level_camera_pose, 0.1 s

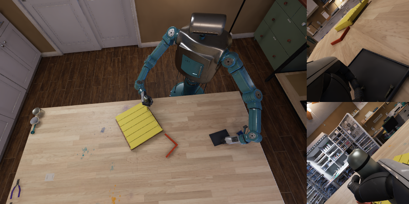R -51 958 470, 89 4 -45, -45 4 -89, 0, tips 35 64 103, 20 38 68, 6 37 67. L 494 1158 221, -6 100 -1, 100 6 8, 0, tips 18 -39 104, 19 -54 106, 7 -43 68. Base. Camera 1157, -5 89 45, 100 6 0
R487740367589504455455504411000t500500500i500500500m500500500 L623790305494600499600506508000t500500500i500500500m500500500 B500500500

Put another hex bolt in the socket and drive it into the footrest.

R487741367589503455455505411000t499502499i501508490m500509490 L623791305494600499600506508001t500499500i500501500m500500497
